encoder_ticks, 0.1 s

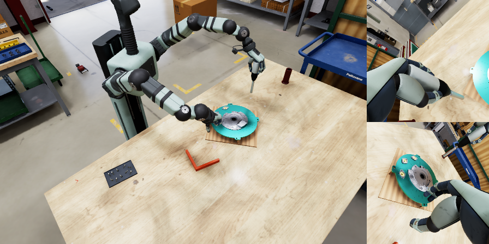R joints 127 14 -1 65 -46 -47 -48, 599 -176 178, 2 0 -100, 28 96 1, 49, tips 13 8 104, 20 71 105, 5 70 105, -8 34 55. L joints 128 14 43 51 45 -32 -45, 689 188 285, 2 -5 -100, -99 12 -3, 27, tips 13 -20 104, 20 -59 105, 5 -59 105, -9 -36 47. Torso joints 630. Base. Camera 853 -869 983, -36 59 -72, 89 45 -7
3498,2211,2040,2790,1526,1513,1501,49,13,8,104,20,71,105,5,70,105,-8,34,55,3508,2208,2542,2624,2562,1685,1540,27,13,-20,104,20,-59,105,5,-59,105,-9,-36,47,630,0,0,2048

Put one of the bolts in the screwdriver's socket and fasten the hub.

3496,2210,2042,2788,1527,1512,1502,50,13,8,104,20,70,105,5,70,105,-8,34,55,3507,2207,2540,2620,2561,1682,1538,13,14,-48,94,19,-48,102,5,-43,98,-9,-36,47,630,-21,-51,2048
